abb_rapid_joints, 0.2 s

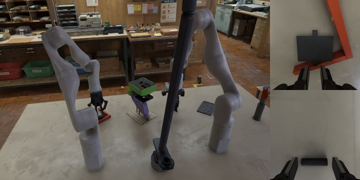R joints 21 36 5 117 -6 27 68, 428 -210 39, -1 0 -100, 98 -17 -1, 60. L joints -22 48 -37 103 23 60 -34, 407 303 58, -36 -6 -93, 15 -99 0, 20. Camera -644 199 813, 86 -11 -50, -14 -99 -3
T_ROB_R: MoveAbsJ [21.0,35.7,4.7,117.5,-6.3,27.2,68.4], vmax, fine, tool0;
T_ROB_R: g_MoveTo 60.1;
T_ROB_L: MoveAbsJ [-22.5,48.0,-36.9,102.6,22.9,60.2,-33.6], vmax, fine, tool0;
T_ROB_L: g_MoveTo 19.8;

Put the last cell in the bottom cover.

T_ROB_R: MoveAbsJ [21.1,36.6,4.5,117.8,-6.3,26.1,68.4], vmax, fine, tool0;
T_ROB_R: g_MoveTo 60.2;
T_ROB_L: MoveAbsJ [-22.3,48.5,-36.3,103.9,23.4,58.1,-34.0], vmax, fine, tool0;
